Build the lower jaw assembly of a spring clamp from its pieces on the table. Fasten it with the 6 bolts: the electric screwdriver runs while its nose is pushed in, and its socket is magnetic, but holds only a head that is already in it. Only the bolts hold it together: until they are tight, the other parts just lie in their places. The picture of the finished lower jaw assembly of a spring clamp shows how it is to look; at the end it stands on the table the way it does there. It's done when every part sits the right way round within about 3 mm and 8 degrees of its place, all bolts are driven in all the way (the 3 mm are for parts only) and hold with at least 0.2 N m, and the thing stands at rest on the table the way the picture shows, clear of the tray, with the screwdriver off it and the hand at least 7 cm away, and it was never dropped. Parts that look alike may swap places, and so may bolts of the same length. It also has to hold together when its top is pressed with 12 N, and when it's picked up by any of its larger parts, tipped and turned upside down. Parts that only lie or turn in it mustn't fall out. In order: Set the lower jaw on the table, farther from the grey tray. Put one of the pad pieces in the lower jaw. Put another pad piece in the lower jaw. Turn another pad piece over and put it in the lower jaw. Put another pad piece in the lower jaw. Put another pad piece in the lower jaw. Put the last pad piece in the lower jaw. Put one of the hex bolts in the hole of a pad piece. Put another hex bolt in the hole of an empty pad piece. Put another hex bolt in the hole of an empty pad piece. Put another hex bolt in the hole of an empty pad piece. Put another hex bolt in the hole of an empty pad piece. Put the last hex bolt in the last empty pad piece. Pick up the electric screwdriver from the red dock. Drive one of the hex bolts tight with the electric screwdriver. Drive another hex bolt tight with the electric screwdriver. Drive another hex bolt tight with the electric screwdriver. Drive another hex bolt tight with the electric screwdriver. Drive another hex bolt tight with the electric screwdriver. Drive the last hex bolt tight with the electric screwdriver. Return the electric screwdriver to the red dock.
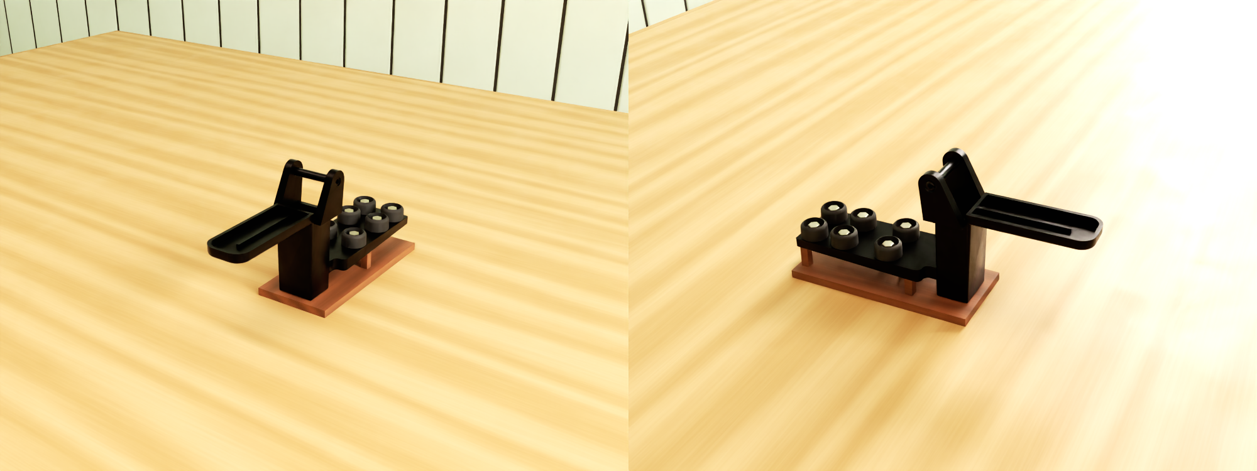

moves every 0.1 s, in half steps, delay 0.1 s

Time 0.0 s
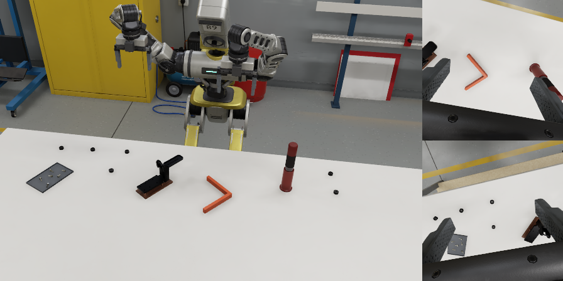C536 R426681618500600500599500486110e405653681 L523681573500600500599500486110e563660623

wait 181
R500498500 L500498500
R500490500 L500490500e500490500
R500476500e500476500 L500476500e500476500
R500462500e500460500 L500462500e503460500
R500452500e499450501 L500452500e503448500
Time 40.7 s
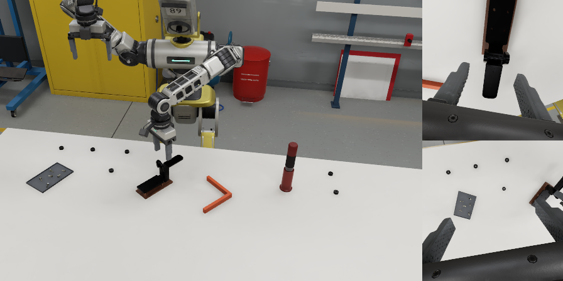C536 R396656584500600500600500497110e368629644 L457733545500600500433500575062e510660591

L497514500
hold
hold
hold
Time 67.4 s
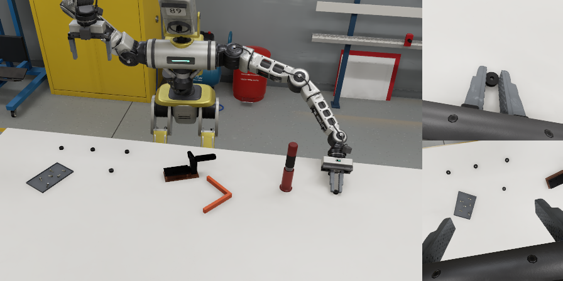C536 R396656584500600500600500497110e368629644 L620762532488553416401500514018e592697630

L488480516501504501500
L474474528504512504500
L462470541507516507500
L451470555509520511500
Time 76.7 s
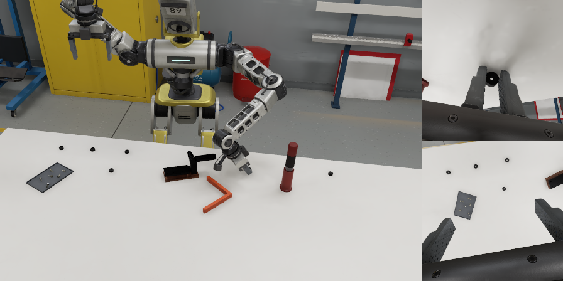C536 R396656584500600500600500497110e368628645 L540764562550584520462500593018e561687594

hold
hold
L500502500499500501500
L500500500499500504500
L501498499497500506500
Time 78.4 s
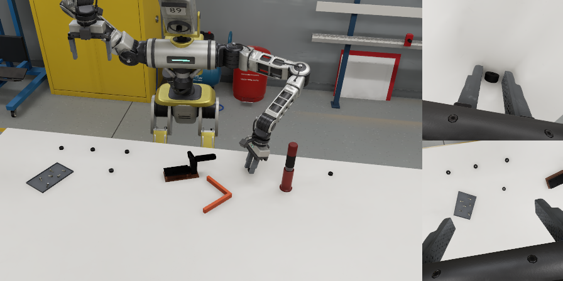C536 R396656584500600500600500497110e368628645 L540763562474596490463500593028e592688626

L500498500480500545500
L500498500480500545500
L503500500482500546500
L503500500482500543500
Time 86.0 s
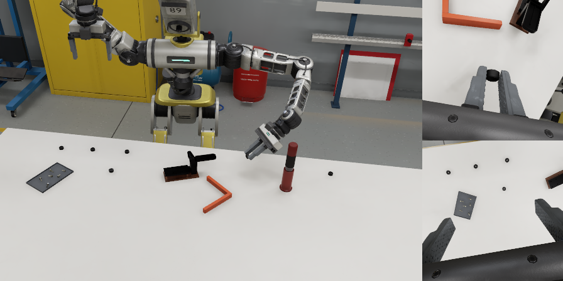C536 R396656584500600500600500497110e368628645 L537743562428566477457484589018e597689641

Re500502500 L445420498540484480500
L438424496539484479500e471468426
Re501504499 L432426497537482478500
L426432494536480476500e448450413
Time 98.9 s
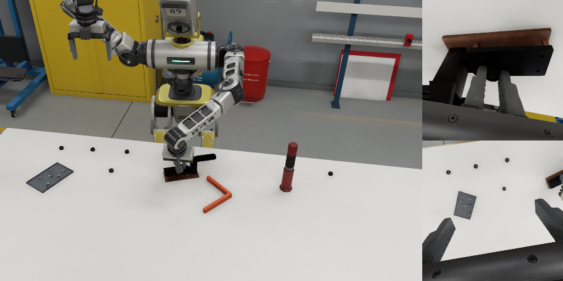C536 R396656584500600500600500497110e368629645 L473757559505591541401500511018e520687585

R456536489499514499500
R442550486499518499500e458538499
R432562485499520499500
R422576487500524497500e449562504
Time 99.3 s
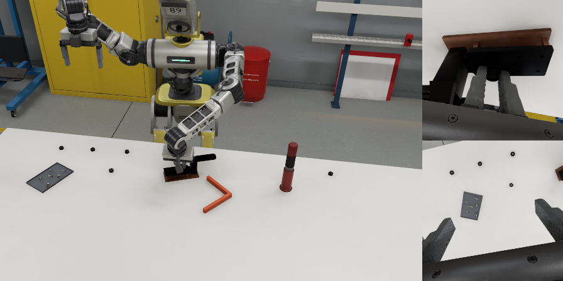C536 R386664582500600499599499487110e361635645 L473757559505591541401500511018e520687585

R418590491501528499500e446574507
R416602496500530500500
R418612503500530500500e451584520
R422618510500528500500
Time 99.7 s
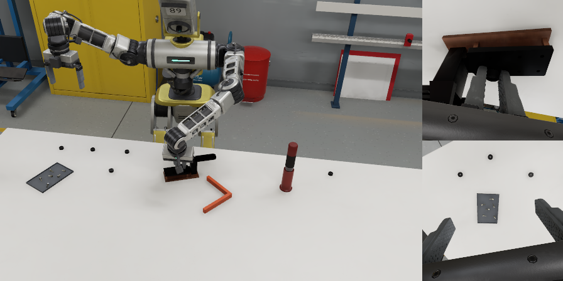C536 R368684580502600499594498467110e350650647 L473757559505591541401500511018e520687585

R430622516501528501500e461594530
R441622525501528501500
R451618528501528501500
R460610531501524501500
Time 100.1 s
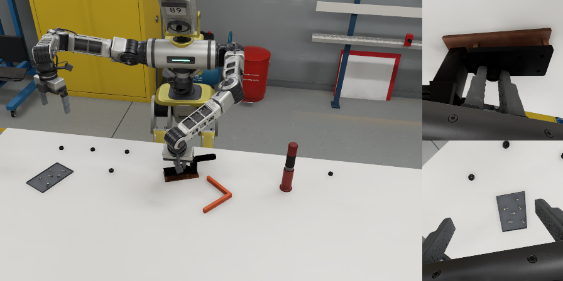C536 R353711583501600500585499447110e341670654 L473757559505591541401500511018e520687585

R470600532501522501500
R480588533500520503500
R487574529499516501500e501558534
R491558524500512500500
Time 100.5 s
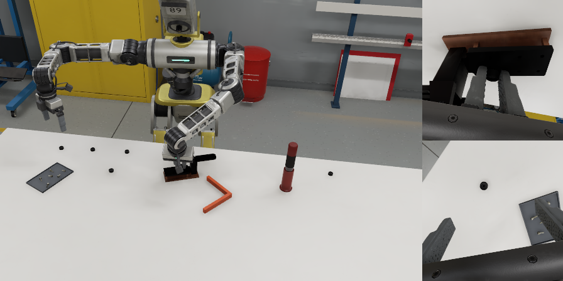C536 R346734591500600500574500433110e340688662 L473757559505591541401500511018e520687585

R494542519501510501500
R496524510
R500510506500502500500
hold
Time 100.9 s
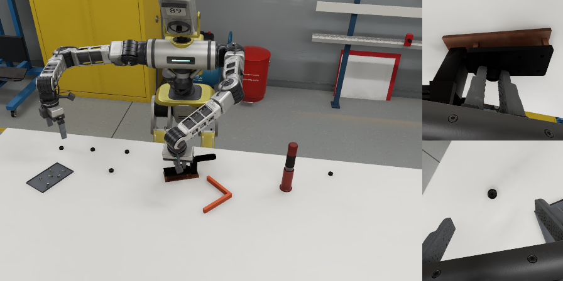C536 R344743595500600500569500428110e340694667 L473757559505591541401500511018e520687585

R500500500
hold
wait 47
L500500500500500500514
L500500500500500500505
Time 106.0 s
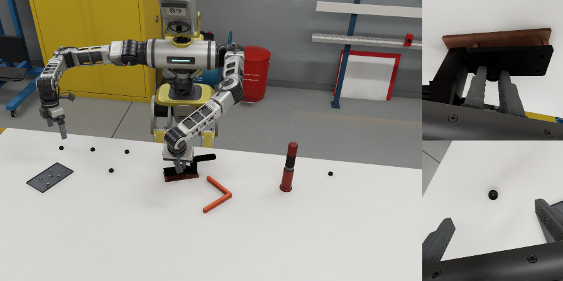C536 R344744595500600500569500427110e341695667 L473757559505591541401500511018e520687585

hold
hold
R500502500500504497460 L500498500
R501502499498508496460 L500494500
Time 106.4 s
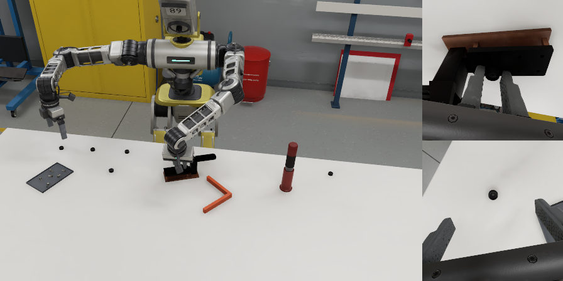C536 R344744595500600500568500427110e341695667 L473757559505591541401500511023e520687585

R501506499497518492460 L500486500
R501510499497528486460 L500480500
R501514499497538480464 L500472500
R501516499496544475500 L500466500
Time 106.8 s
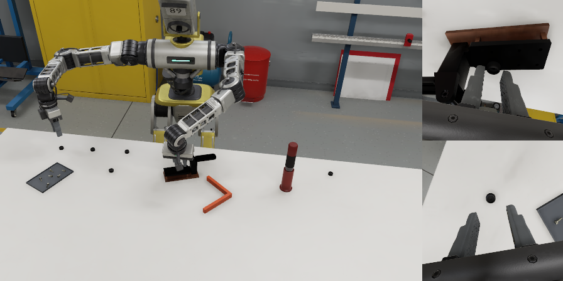C536 R345745595509600497555493417032e341697668 L473753559505591541401500511023e520685585

R501520499498548473500 L503458500
R501522499501548473500 L501454501
R503520497503548470500 L501454501
R504518498505548469500 L501452499
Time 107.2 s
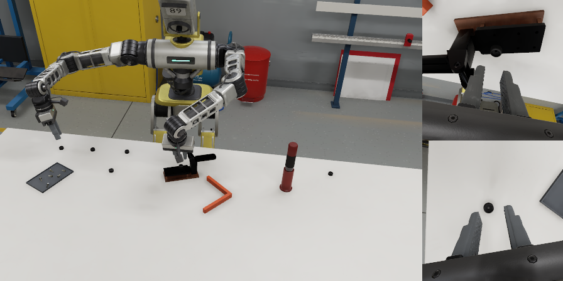C536 R345750594527596490519485403032e342702671 L473744559505591541401500511023e522680585

R503518500506546470500 L507454498497500500500
R500520500509544470500 L520462502494500500500
R500520500510542471500 L537474504492500500500
R500522500510536474500 L554488504490500502500
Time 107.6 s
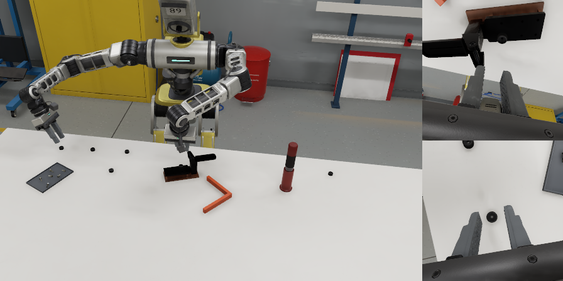C536 R345754594544588483480491402032e344707672 L477735559504593538401500511023e526674586

R501524499509526478500 L564500505487500502509
R503526497505518486500 L567510508484500502500
R501528499501510493500 L570514510483500501500
R500526500500504497500 L574512509483500501500
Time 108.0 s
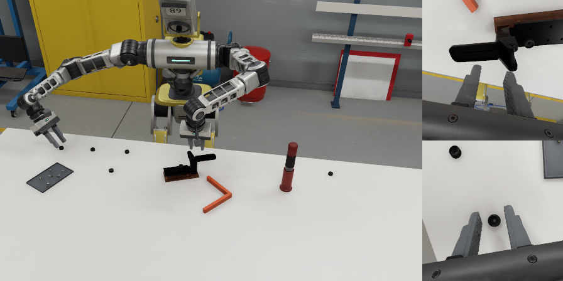C536 R346760594553582478462500408032e345710672 L491735560503596527401500511032e543670589

R499520501 L572512508484500502500
R499512501 L571510509483500503500
R500506500 L570510510482500502500
L570512510483500501500
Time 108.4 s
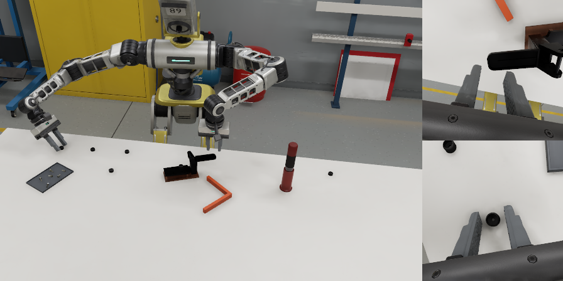C536 R346763594553582478461500408032e345712672 L507738562501599514401500511032e561669596

L565512509486500500500
L560508509486500500500e551498542
Re503506497 L547504506489500500500
R500502500 L533502503493500502500
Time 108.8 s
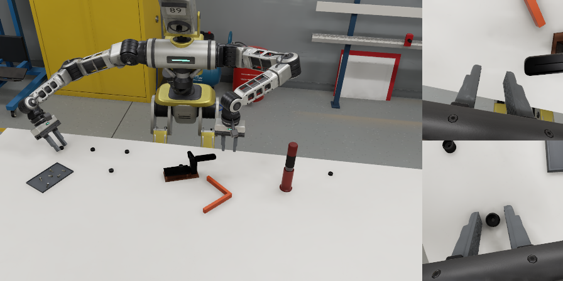C536 R346763594553582478461500408032e346711672 L521739564500600502401500511032e575669606

L517502502497500500500
hold
L500500500
hold
hold
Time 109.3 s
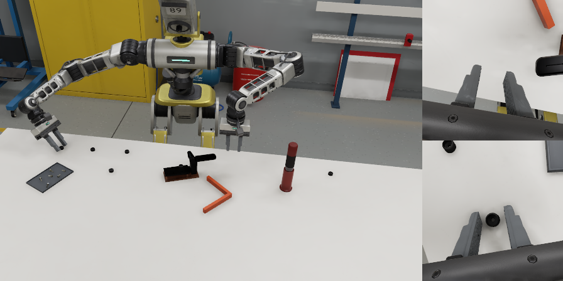C536 R346764594553582478461500408032e346713672 L524740565500600500401500511032e578670609

hold
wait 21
R500500500500500500477
hold
hold
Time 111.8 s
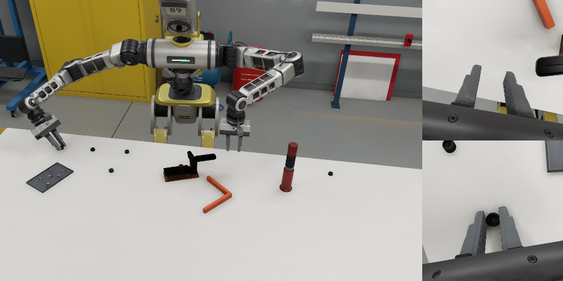C536 R346764594553582478461500408018e346713672 L524740565500600500401500511032e578670609

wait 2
R500496500
R500490500
R508482500500498500500
R520478497501494501500
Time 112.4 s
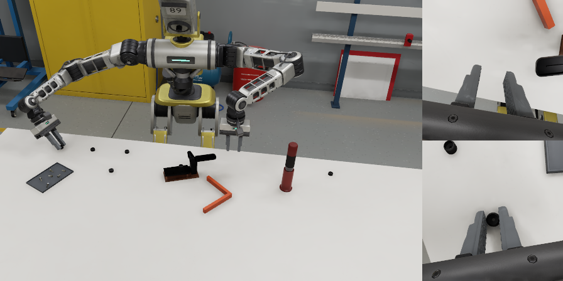C536 R346762594553582478461500408018e346712672 L524740565500600500401500511032e578670609

R536476490501490501500
R557478483500486503500
R577482476500484503500
R588488470500480503500
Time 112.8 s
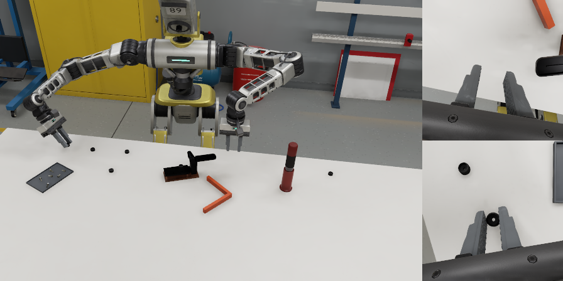C536 R356757591553583483469500405018e345710671 L524740565500600500401500511032e578670609

R591492470500478503500
R591492473500478503500
R590492472499478501500
R591494467499478501500e519544441
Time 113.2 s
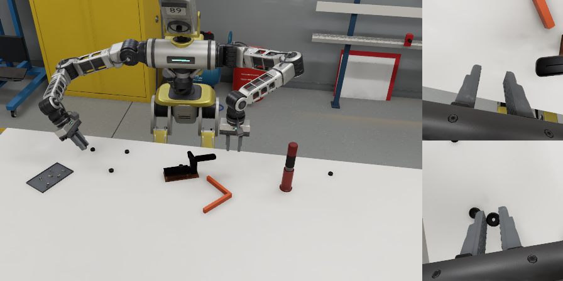C536 R376755585553585493486500401018e343707662 L524740565500600500401500511032e578670609

R594494467499478501500
R594494467500478500500
R594496467501478501500
R594496467500476500500
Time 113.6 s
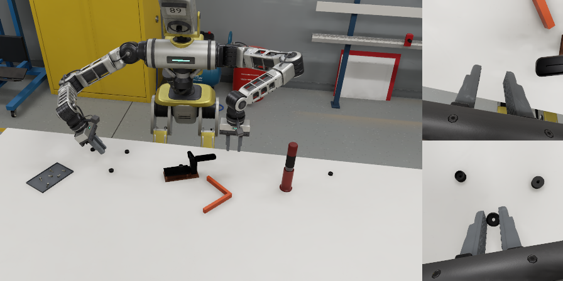C536 R397754577553585502503500400018e349717648 L524740565500600500401500511032e578670609

R592494469500476500500
R590492472500478500500
R588494473500478500500
R585496473501478499500
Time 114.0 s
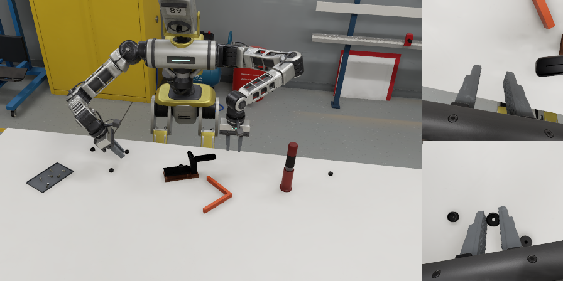C536 R417753570551585512521501402018e360724630 L524740565500600500401500511032e578670609

R585496470500478497500
R588494470500478497500
R591492470500478497500e566486436
R594494470500478497500
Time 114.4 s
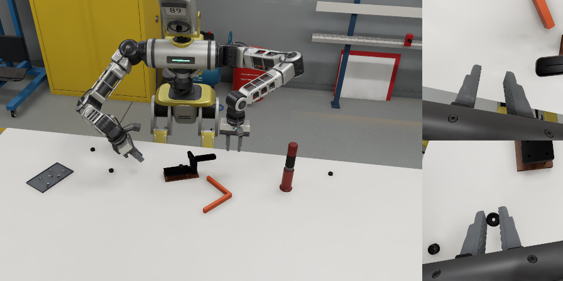C536 R437752564549584521538501408018e374725615 L524740565500600500401500511032e578670609

R590498472500480497500
R580502473500482497500
R563504477500486497500
R545508484500490497500
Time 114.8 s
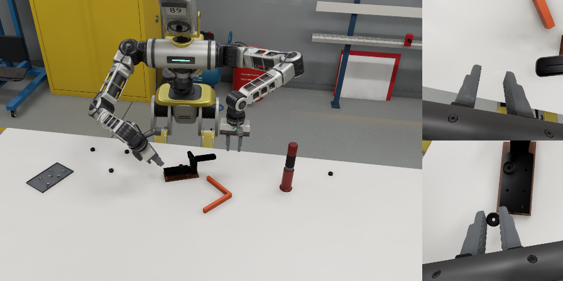C536 R455752557547583530552501414018e391721602 L524740565500600500401500511032e578670609

R525510494500494497500
R510510498
hold
hold
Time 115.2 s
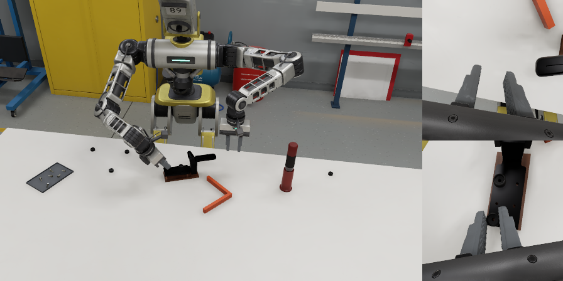C536 R460754556547582531555500417018e397720599 L524740565500600500401500511032e578670609

hold
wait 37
R501502501499500501500
R500506503
R500508503500498503500
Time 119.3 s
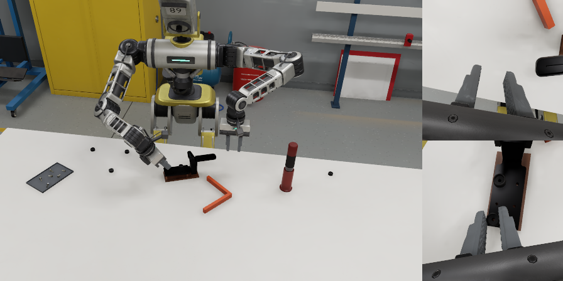C536 R460754556547583531555500417018e397720600 L524740565500600500401500511032e578670609

R500510500
R501510501499500501500
R500510503
hold
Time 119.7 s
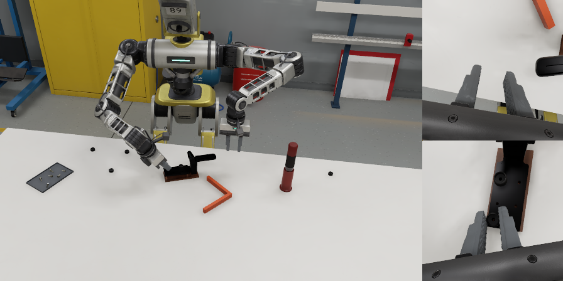C536 R460756557545584531555501417018e398721600 L524740565500600500401500511032e578670609

hold
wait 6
R500502497
hold
R500502500
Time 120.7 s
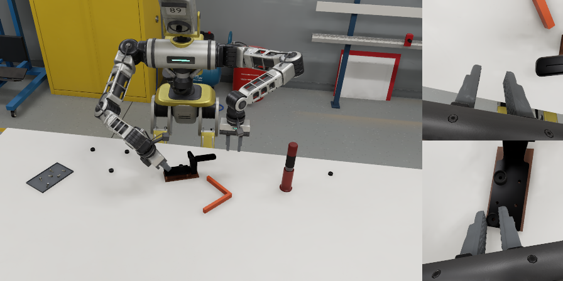C536 R460756556545584531555501417018e397721600 L524740565500600500401500511032e578670609

hold
hold
hold
hold
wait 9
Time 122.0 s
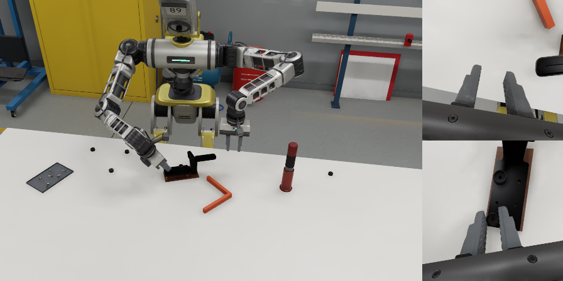C536 R460756556545584531555500417018e397721600 L524740565500600500401500511032e578670609

hold
hold
hold
hold
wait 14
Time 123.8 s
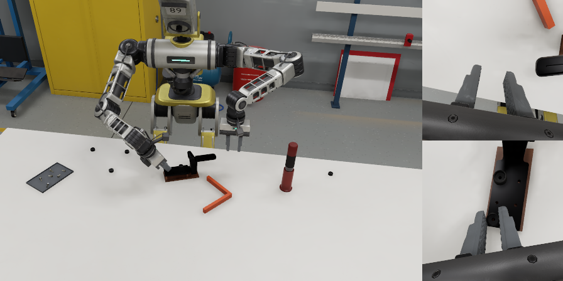C536 R460756556545584531555500417018e397721600 L524740565500600500401500511032e578670609

hold
hold
hold
hold
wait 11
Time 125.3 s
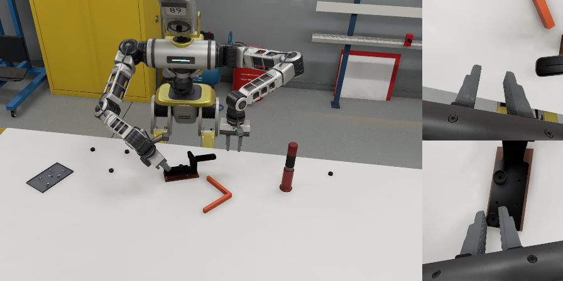C536 R460756556545584531555500417018e397721600 L524740565500600500401500511032e578670609

R500502500500500500515
R500502500500500500505
hold
hold
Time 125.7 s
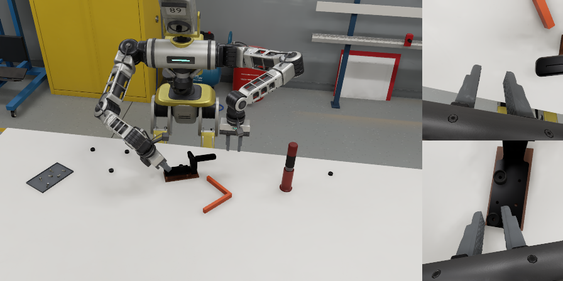C536 R460756556546584531555500417023e397721600 L524740565500600500401500511032e578670609

R501500501
R501496501
R500492500
R499482499
R499476499
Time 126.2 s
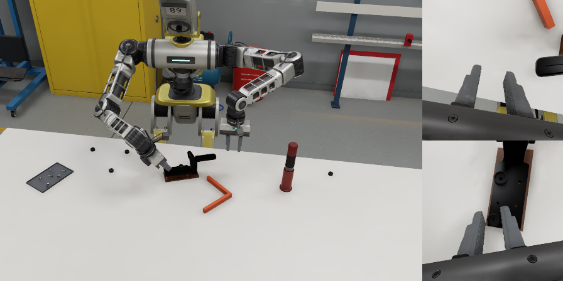C536 R460755556545584531555500417023e397721600 L524740565500600500401500511032e578670609

R489476500499508499500
R473478502498516496500
R451488503500526492500
R434498501498536487509
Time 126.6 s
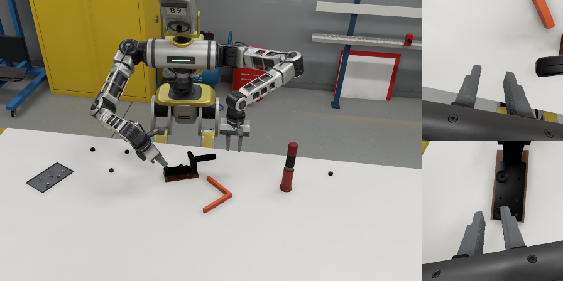C536 R456750557550583526548498412023e393720601 L524740565500600500401500511032e578670609

R418504503498544484500
R408508504498548482500e415534585
R404512503499550480500
R402514502501550476500
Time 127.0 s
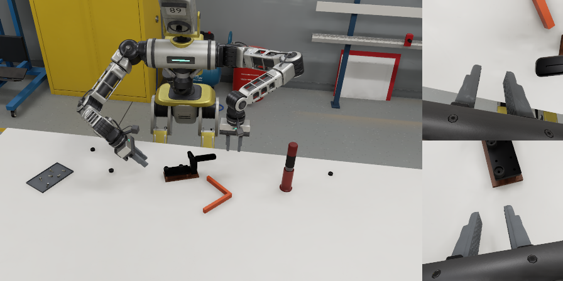C536 R437751557565576504515493401032e375727616 L524740565500600500401500511032e578670609

R401514503502548474500
R401514506503546473500
R414514504503540473500
R429520499502532477500
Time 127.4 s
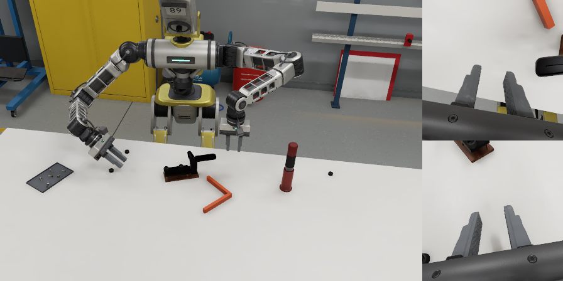C536 R415754559576562479477495403032e360729638 L524740565500600500401500511032e578670609

R449526496502522483500
R466528498502514489500
R484526499500508494500
R497522500
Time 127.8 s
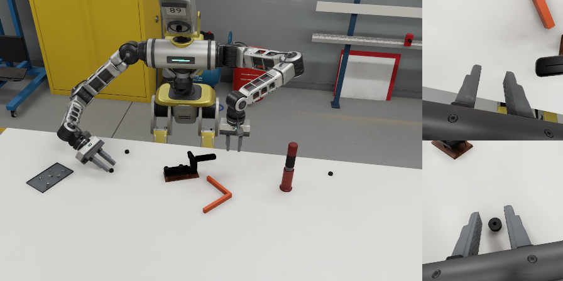C536 R405760558578553468462500408032e358731648 L524740565500600500401500511032e578670609

R501516499
R503510500
hold
R501502501
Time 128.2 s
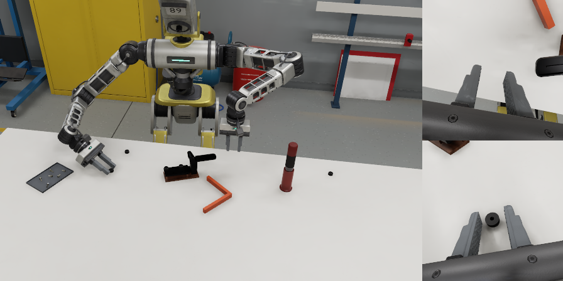C536 R405763558578553467461500408032e359732648 L524740565500600500401500511032e578670609

hold
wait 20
R500500500500500500477
hold
hold
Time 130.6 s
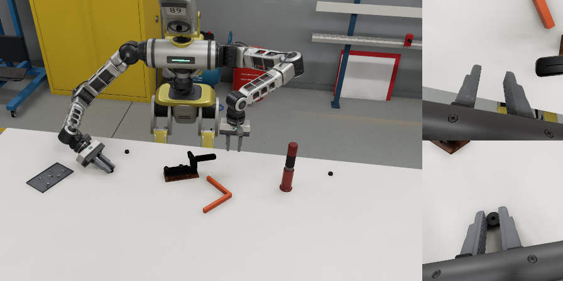C536 R405763558578553467461500408018e359732648 L524740565500600500401500511032e578670609

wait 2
R500498500
R500494500
R501488501502500504500
R501486501505500510500
R500488500509500520500
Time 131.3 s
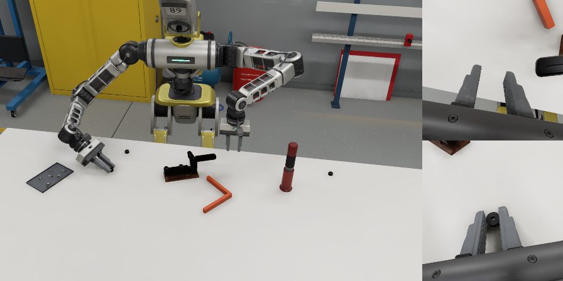C536 R405761559578554468461500408018e358731648 L524740565500600500401500511032e578670609

R500492500512500531500e488476475
R500496500517500540500
R499498499521500547500
R499500499523500552500
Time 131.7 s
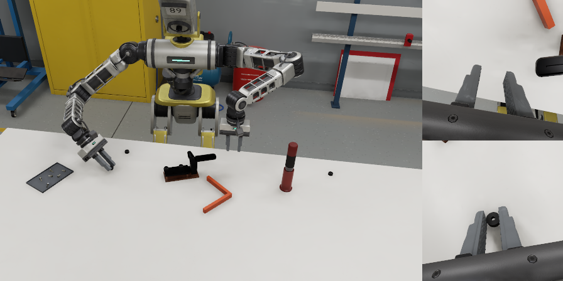C536 R406760559563573474461500408018e356726643 L524740565500600500401500511032e578670609

R500500500522500553500
R500500500520500552500
R499500499520500552500
R499502499522500553500
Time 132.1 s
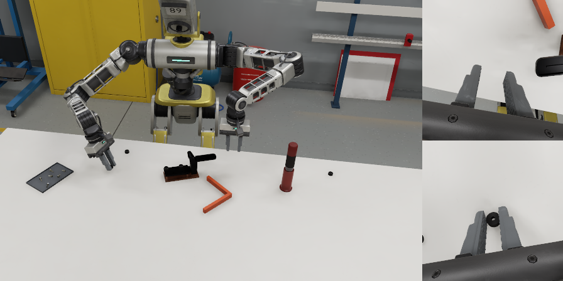C536 R405760558530595488461501408018e359721629 L524740565500600500401500511032e578670609

R501502499522500553500
R501500499522500553500e546464428
R500500500522500553500e544446429
R500502500520500549500e549450436
